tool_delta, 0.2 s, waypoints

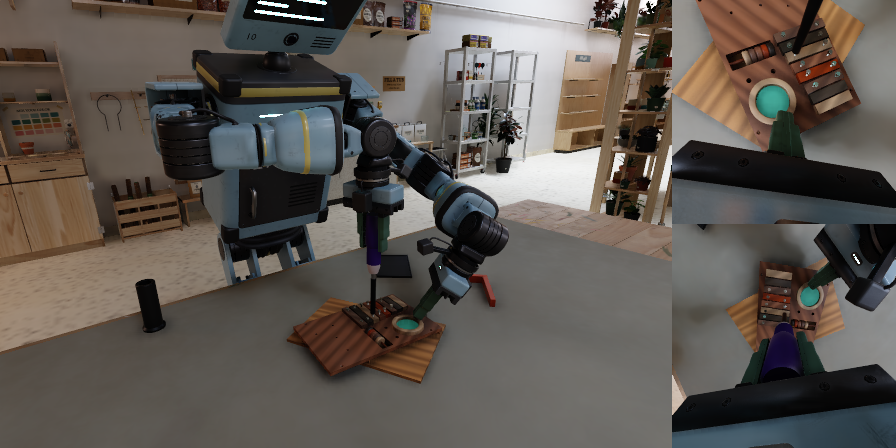R 66 274 703, 1 100 2, 77 0 -64, 34. L 162 429 693, -53 84 6, 12 1 99, 0. Base. Camera 472, -1 31 95, 100 3 0

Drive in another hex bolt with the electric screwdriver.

R501501500500500500486 L495502507499499499501 B500500500
